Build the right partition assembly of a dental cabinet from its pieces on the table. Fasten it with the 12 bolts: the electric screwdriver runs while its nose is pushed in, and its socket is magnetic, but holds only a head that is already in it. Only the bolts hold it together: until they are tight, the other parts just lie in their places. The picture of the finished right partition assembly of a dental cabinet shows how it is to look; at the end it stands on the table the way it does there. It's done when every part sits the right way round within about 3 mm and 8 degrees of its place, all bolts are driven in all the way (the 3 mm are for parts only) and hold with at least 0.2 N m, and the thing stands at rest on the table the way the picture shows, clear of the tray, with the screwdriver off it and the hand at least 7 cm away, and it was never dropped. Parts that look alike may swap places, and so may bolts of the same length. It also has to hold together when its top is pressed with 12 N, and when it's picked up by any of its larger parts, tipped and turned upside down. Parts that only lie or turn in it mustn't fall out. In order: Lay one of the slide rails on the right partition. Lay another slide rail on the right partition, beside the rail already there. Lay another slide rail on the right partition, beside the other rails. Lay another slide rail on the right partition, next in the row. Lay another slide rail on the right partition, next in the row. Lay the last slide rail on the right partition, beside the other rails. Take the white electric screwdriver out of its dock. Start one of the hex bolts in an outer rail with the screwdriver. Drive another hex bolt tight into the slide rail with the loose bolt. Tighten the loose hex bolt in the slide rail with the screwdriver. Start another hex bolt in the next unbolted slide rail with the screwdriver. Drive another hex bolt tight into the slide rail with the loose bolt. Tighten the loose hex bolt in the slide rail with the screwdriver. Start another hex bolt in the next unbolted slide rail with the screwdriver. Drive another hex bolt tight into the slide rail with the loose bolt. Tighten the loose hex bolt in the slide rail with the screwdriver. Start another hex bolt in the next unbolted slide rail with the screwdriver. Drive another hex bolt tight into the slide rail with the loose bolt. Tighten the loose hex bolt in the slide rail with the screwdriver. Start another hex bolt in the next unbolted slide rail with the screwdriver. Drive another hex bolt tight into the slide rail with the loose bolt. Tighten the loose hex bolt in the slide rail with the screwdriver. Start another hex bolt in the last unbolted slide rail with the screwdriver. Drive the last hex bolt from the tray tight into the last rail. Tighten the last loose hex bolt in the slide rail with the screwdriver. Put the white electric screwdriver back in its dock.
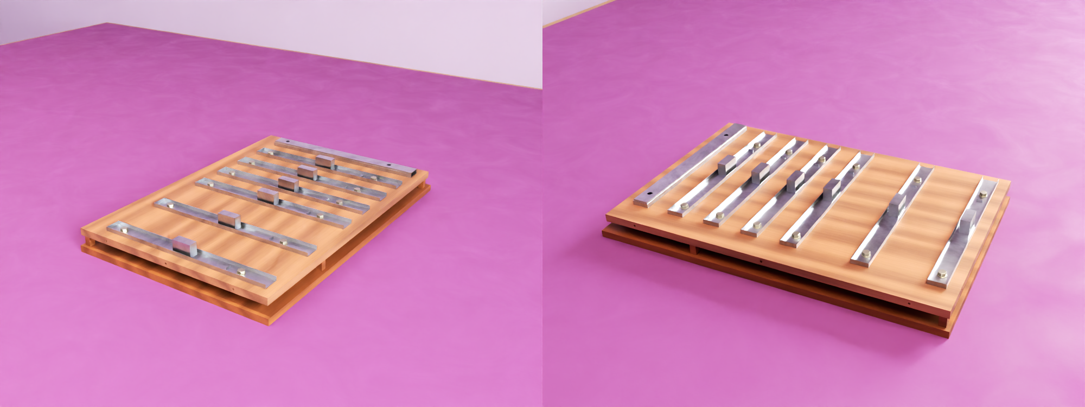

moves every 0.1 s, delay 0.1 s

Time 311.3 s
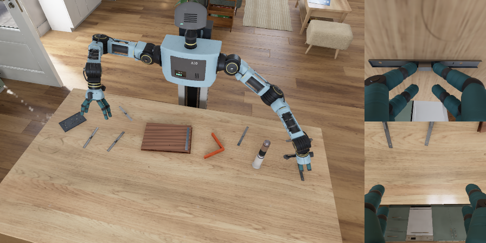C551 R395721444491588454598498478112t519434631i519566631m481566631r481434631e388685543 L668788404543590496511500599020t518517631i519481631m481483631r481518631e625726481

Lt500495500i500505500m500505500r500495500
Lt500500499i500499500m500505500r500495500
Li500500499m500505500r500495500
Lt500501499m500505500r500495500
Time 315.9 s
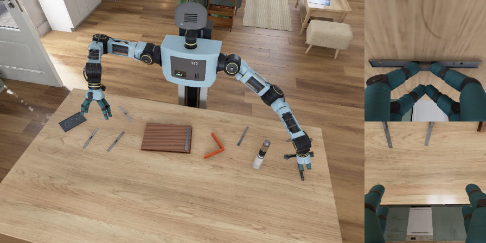C551 R395721444491588454598498478112t519434631i519566631m481566631r481434631e388685543 L668787404543590496511500599013t518514630i519485630m481495630r481506630e626726481

L500484501500501500500
L498484503500502501500
L494485508501505503500
L486487517503510505500
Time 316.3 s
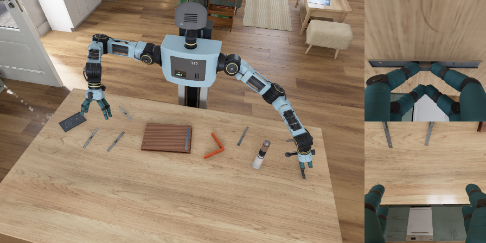C551 R395721444491588454598498478112t519434631i519566631m481566631r481434631e388685543 L668782404542590495512500599013t518514630i519485630m481495630r481506630e627724482

L477488526506516507500
L467489531507521509500
L459489533507524510500
L452490534507525510500
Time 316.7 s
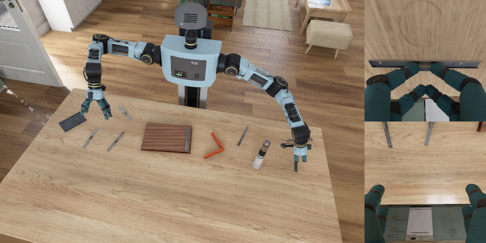C551 R395721444491588454598498478112t519434631i519566631m481566631r481434631e388685543 L660778412534594493530496595013t518514630i519485630m481495630r481506630e632720491

L448490534507525510500
L445490532507525510500
L443491530506525510500
L440492528505525509500
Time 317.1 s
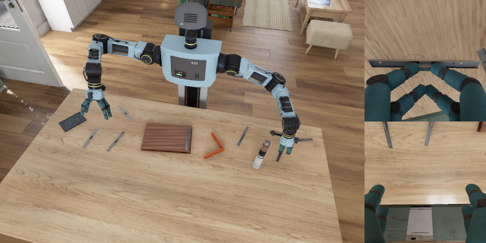C551 R395721444491588454598498478112t519434631i519566631m481566631r481434631e388685543 L641775422522597491557495582013t518514630i519485630m481495630r481506630e634723503

L438492526504525509500
L437492525503524508500
L436493524503524508500
L436493523502523508500
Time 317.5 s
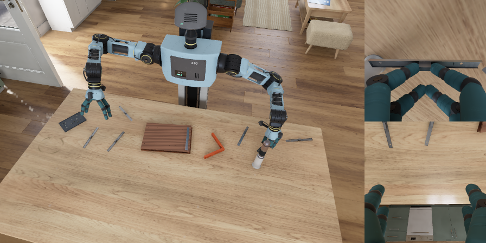C551 R395721444491588454598498478112t519434631i519566631m481566631r481434631e388685543 L620773431511599491578498563013t518514630i519485630m481495630r481506630e632727510

L435494521502523508500
L435494520501523508500e501499497
L434494518501523508500
L434494518500523507500
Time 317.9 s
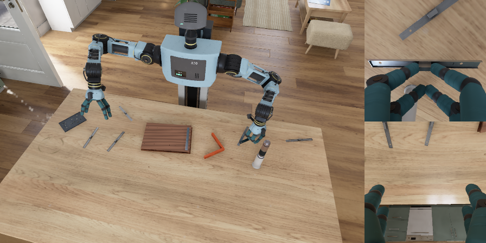C551 R395721444491588454598498478112t519434631i519566631m481566631r481434631e388685543 L599770438501600490592503540013t518514630i519485630m481495630r481506630e632728511

L433494516500523507500
L433495514499523507500
L432495512499523507500
L432495512499523507500e500479455
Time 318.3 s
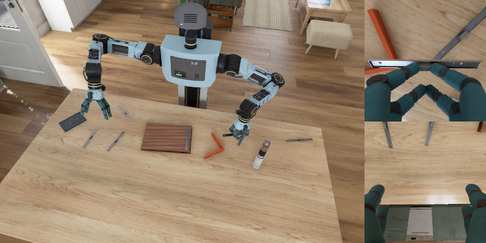C551 R395721444491588454598498478112t519434631i519566631m481566631r481434631e388685543 L576769443492599491598509515013t518514630i519485630m481495630r481506630e633725504

L434495512499522507500
L435496511498522507500e478523460
L433496509497523507500
L431496508496524507500
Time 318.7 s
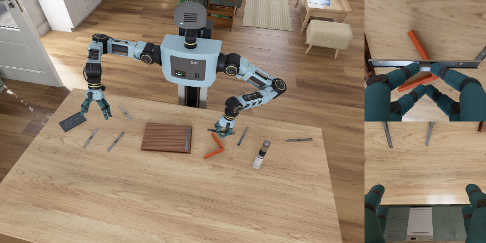C551 R395722444491588454598498478112t519434631i519566631m481566631r481434631e388685543 L554768447484598493598515490013t518514630i519485630m481495630r481506630e631722490

L430495507496524506500
L430495506496524506500
L431495504495524505500
L432495503495525505500
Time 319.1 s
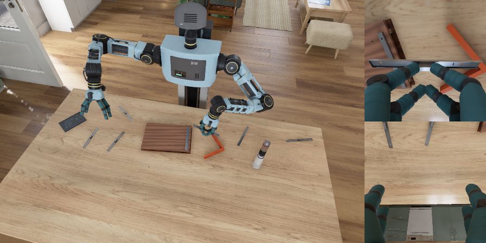C551 R395721444491588454598498478112t519434631i519566631m481566631r481434631e388685543 L531766450476597494591520463013t518514630i519485630m481495630r481506630e615738477

L432496503494525505500
L432496502494525506500
L432497500493526506500
L433497498493526506500
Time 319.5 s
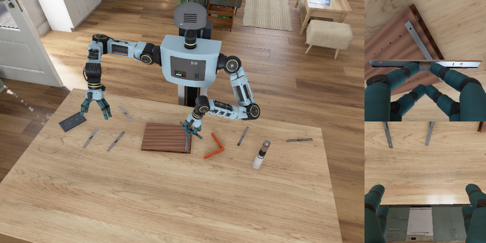C551 R395722444491588454598498478112t519434631i519566631m481566631r481434631e388685543 L509765450470595496575521438013t518514630i519485630m481495630r481506630e596744466

L433497496492527506500
L433497494491528506500e446493484
L433496492490530506500
L433497489490531505500
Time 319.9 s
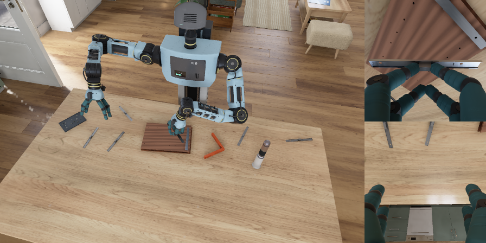C551 R394722444491588454598498478112t519434631i519566631m481566631r481434631e388685543 L486765449464593499551519416013t518514630i519485630m481495630r481506630e577743459

L435497486489532505500
L438497482488533506500
L445497481488532506500
L456498481489528505500
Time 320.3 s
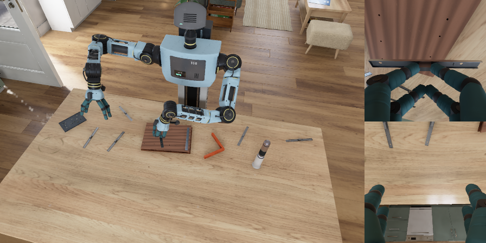C551 R394722444491588454598498478112t519434631i519566631m481566631r481434631e388685543 L465764444460592503515510402013t518514630i519485630m481495630r481506630e560737455

L469498484491521504500
hold
hold
hold
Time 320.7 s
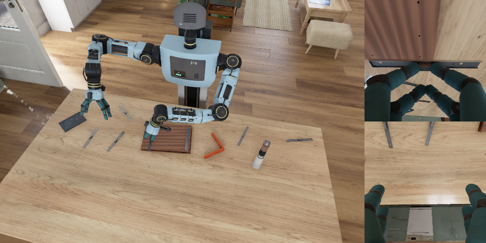C551 R394722444491588454598498478112t519434631i519566631m481566631r481434631e388685543 L455764440458591505492501400013t518514630i519485630m481495630r481506630e549731453

L501499500499500501500
Lt500495499
hold
B499499500
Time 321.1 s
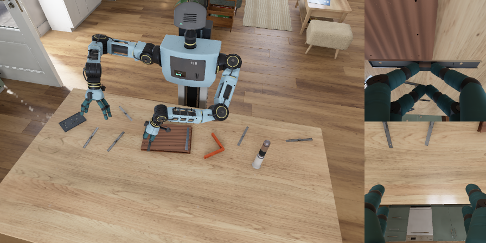C551 R394722444491588454598498478112t519434631i519566631m481566631r481434631e388685543 L455764439457590504491500400013t518514631i519485630m481495630r481506630e549731453

L501499500t500495498 B492495500
B479488500
B468481500
B464479500
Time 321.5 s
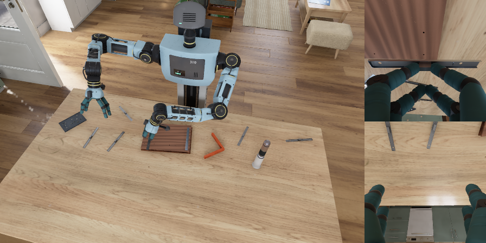C551 R393722449491589454598499478112t519434631i519566631m481566631r481434631e386686548 L453764445457590504492501400013t518514631i519485630m481495630r481506630e548731458

B470483500
B483490500
hold
hold
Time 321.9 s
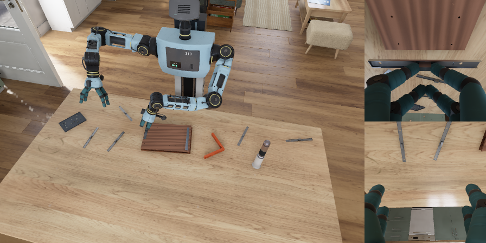C551 R388721465492588453598498478112t519434631i519566631m481566631r481434631e382685561 L448763459457590503492499400013t518514630i519485630m481495630r481506630e544731472

hold
hold
hold
hold
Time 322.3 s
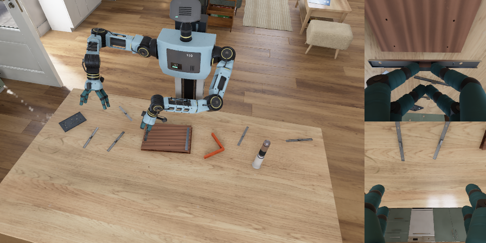C551 R389722462491588454598498478112t519434631i519566631m481566631r481434631e382685561 L449764457457590504492500400013t518514630i519485630m481495630r481506630e544731471

hold
hold
hold
hold
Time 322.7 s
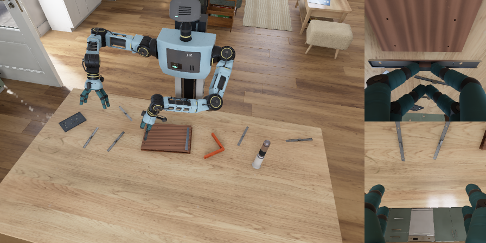C551 R389722462491588454598498478112t519434631i519566631m481566631r481434631e382685561 L449764457457590504492500400013t518514630i519485630m481495630r481506630e544731471

hold
hold
hold
hold
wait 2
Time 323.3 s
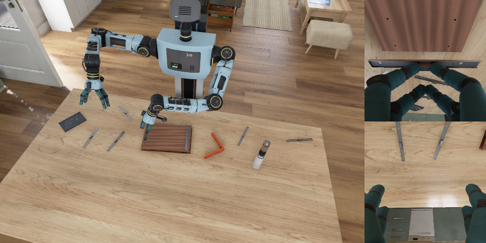C551 R389722462491588454598498478112t519434631i519566631m481566631r481434631e382685561 L449764457457590504492500400013t518514630i519485630m481495630r481506630e544731471

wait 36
L499505501
L496516501
L492528502
L489536503500501500500
L491537503
